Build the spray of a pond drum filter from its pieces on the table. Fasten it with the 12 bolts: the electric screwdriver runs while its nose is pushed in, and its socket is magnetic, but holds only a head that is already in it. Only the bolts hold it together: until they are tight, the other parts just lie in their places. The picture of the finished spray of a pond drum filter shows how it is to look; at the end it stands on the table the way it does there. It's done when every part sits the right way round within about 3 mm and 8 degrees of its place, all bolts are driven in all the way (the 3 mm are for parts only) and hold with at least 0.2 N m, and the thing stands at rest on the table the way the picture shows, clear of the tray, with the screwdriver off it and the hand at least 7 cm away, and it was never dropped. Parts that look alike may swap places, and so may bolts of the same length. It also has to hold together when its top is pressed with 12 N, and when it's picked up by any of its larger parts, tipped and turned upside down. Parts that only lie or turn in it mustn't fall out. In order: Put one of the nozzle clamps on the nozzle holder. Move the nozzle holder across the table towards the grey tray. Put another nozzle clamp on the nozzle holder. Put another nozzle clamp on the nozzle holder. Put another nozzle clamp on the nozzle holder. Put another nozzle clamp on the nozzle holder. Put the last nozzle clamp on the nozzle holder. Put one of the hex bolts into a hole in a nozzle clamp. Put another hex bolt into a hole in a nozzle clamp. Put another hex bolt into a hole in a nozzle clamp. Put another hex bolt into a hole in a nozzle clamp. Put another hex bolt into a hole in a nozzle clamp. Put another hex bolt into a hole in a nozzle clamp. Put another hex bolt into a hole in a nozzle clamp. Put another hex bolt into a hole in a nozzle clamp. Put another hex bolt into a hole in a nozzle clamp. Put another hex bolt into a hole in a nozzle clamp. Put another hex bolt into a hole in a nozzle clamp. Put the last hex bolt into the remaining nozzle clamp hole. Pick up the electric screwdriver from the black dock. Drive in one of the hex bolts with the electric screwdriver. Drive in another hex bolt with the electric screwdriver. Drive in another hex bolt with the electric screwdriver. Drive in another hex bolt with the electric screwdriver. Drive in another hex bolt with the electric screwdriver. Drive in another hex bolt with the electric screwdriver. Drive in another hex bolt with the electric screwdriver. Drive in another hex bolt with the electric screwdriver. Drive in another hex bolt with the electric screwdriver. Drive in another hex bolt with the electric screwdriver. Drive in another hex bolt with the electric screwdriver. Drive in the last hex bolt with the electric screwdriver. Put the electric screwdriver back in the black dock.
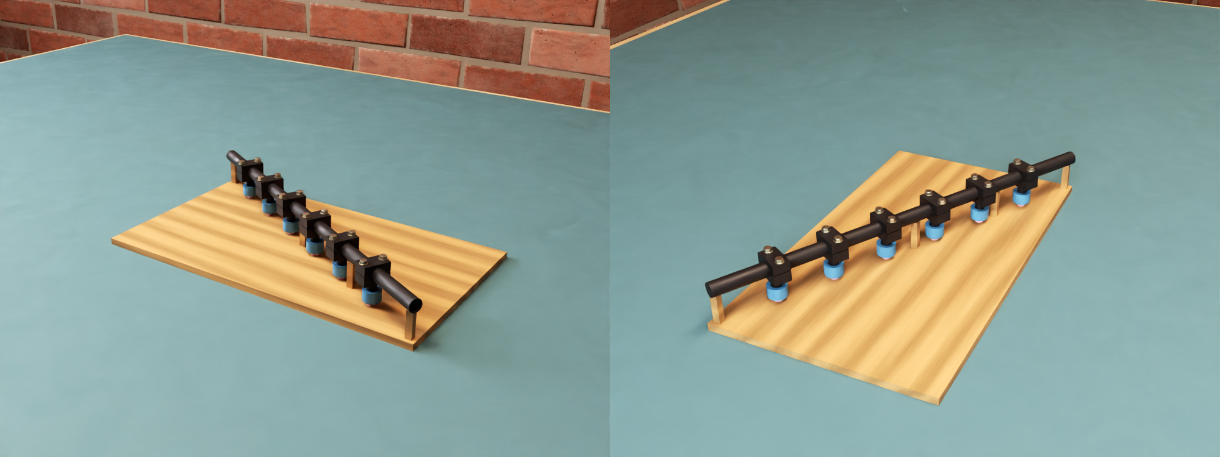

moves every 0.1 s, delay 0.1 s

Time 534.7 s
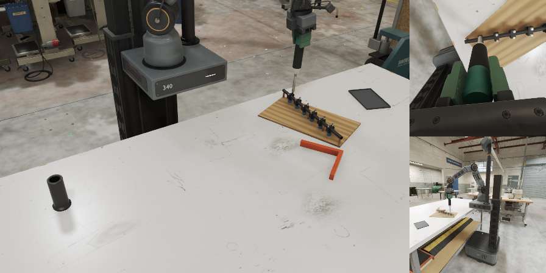C535 R585626577515599507537501407031e504535581

R500499500
hold
hold
hold
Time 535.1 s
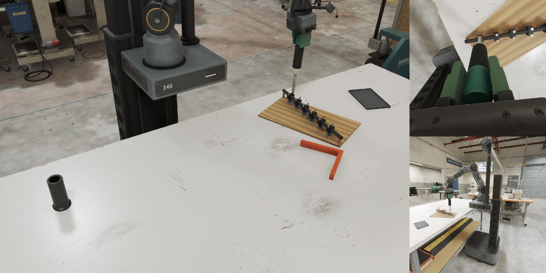C535 R585626577515599507537501407031e504535581

hold
hold
hold
hold
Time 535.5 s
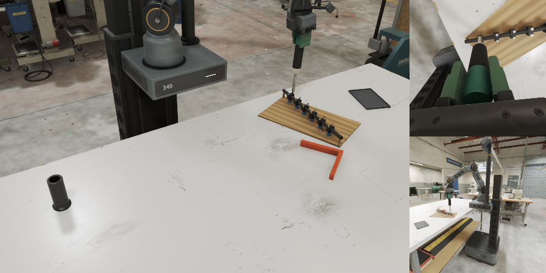C535 R585626577515599507537501407031e504535581

R500502500
R500503500
hold
R500503500
hold
R500504500
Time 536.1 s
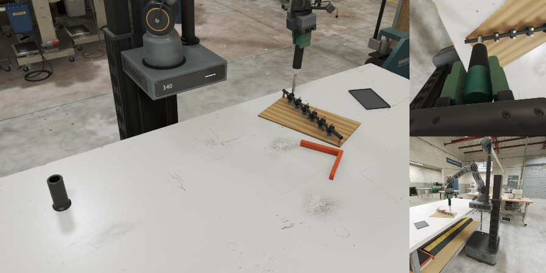C535 R585627577515599507537501407031e504535581

hold
hold
hold
hold
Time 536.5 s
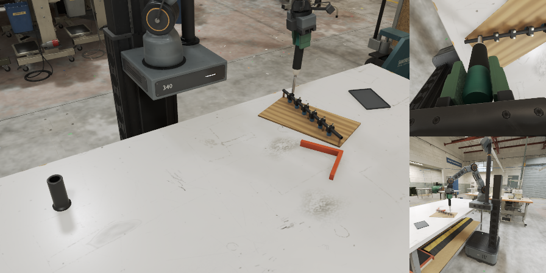C535 R585627577515599507537501407031e504535581

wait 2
R500503500
hold
R500504500
hold
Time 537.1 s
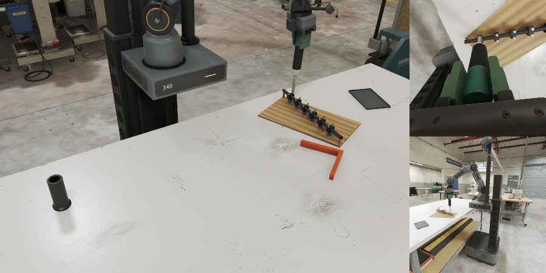C535 R585627577515599507537501407031e505535580

hold
hold
R500504500
hold
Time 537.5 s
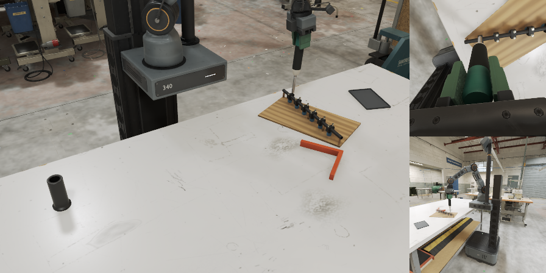C535 R585628577515599507537501407031e505535580

hold
hold
R500504500
hold
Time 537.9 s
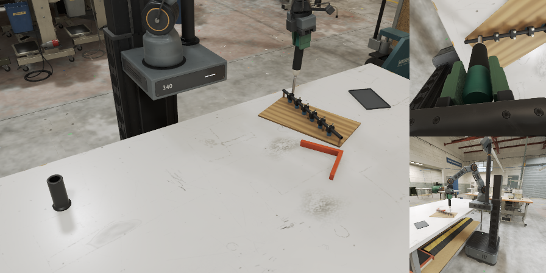C535 R585628577515599507537501407031e505535580

R500504500
hold
hold
R500504500
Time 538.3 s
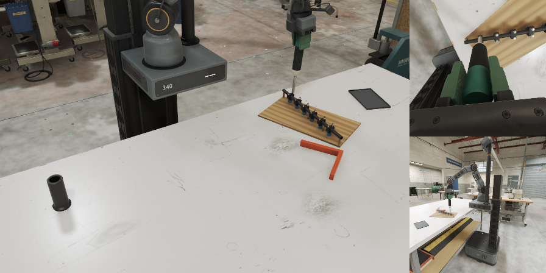C535 R585628577515599507537501407031e505535580

hold
hold
hold
R499504500
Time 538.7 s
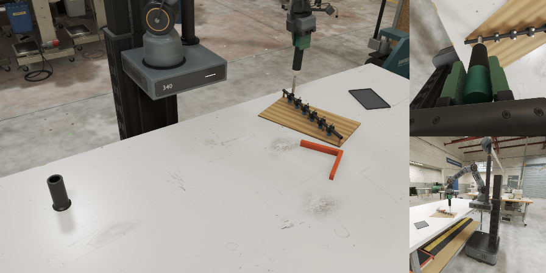C535 R585628577515599507537501407031e505535580

hold
hold
R500504500
hold
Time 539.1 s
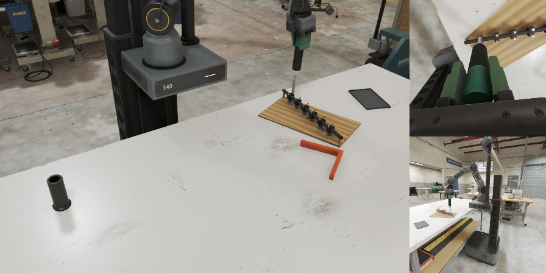C535 R584628577516599507537501407031e505535580

hold
hold
R500505500
hold
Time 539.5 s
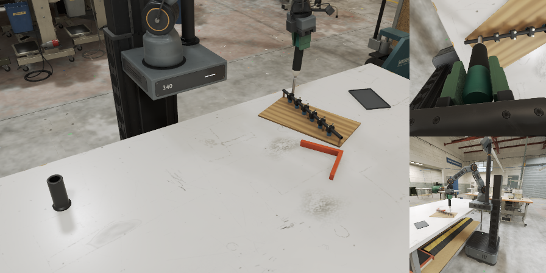C535 R585628577515599507537501407031e505535580

R500504500
hold
hold
hold
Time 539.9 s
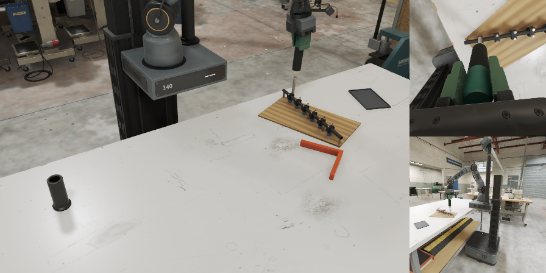C535 R585629577516599507537501407031e505535580

hold
hold
R500504500
hold
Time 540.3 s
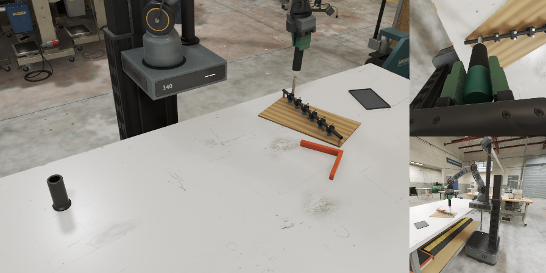C535 R585629577515599507537501407031e505535580

R499504500
hold
hold
R500504500
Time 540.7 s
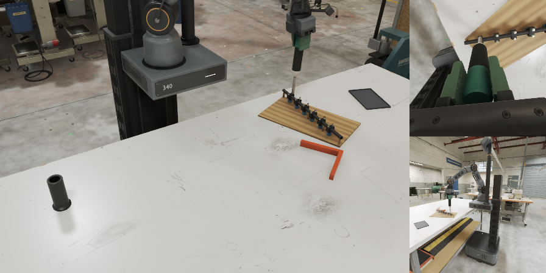C535 R584629577516599507537501407031e505535580

hold
hold
hold
R499504500
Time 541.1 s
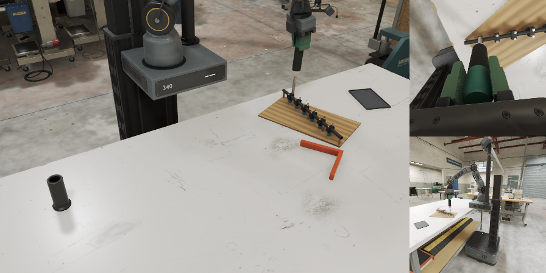C535 R585629577515599507537501407031e505535580

hold
R500504500
hold
hold
